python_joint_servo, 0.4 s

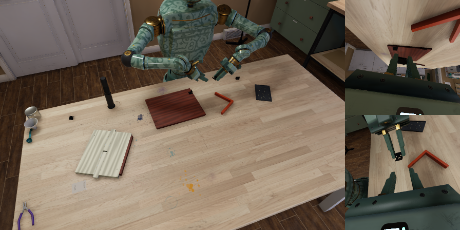R joints 93 46 -85 114 -89 55 -46, 480 -37 147, 0 75 -67, 100 0 0, 36. L joints 82 48 -75 116 112 -62 -20, 475 53 119, 3 -71 -70, 99 -7 11, 24. Torso joints 211. Base. Camera 1460 -558 1030, -64 20 -74, 32 95 -1
right.servo_j([1.630, 0.804, -1.476, 1.984, -1.559, 0.961, -0.808])
right.gripper.move(0.036)
left.servo_j([1.435, 0.829, -1.311, 2.025, 1.958, -1.087, -0.342])
left.gripper.move(0.024)
torso.move(0.211)
base.move(0.000, 0.000, 0.000)

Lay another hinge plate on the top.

right.servo_j([1.624, 0.793, -1.481, 1.979, -1.570, 0.952, -0.798])
left.servo_j([1.439, 0.719, -1.325, 1.952, 1.958, -1.052, -0.223])
left.gripper.move(0.000)
